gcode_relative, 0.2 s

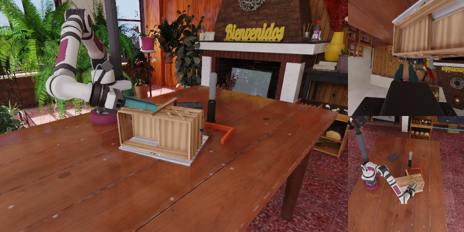R 477 -81 196, 35 87 -34, -92 39 4, 14. Camera 954 -446 395, -67 65 -36, 69 72 -1

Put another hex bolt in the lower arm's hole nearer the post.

G91 G1 X-2.8 Y5.0 Z9.3 A-0.6 B-0.4 C1.0 S14.2
